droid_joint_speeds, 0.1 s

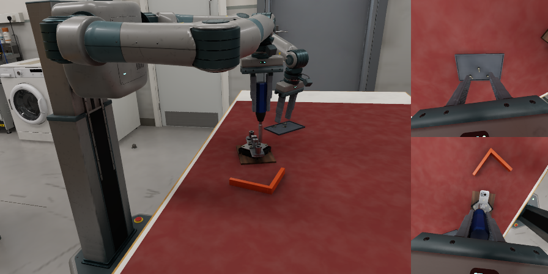R joints 87 11 -86 97 -93 94 -22, 562 39 181, 0 0 -100, -96 -29 0, 34. L joints 88 41 -109 85 -89 81 7, 624 338 45, -17 13 -98, -60 -80 0, 56. Torso joints 686. Base. Camera 672 -957 488, -28 88 -38, 96 27 -6

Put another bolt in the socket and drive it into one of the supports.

[-0.01, 0.02, 0.01, 0.03, 0.01, 0.00, 0.01, 0.81, 0.00, 0.00, 0.00, 0.00, 0.00, 0.00, 0.00, 0.56, 0.000, 0.000, 0.000, 0.00]
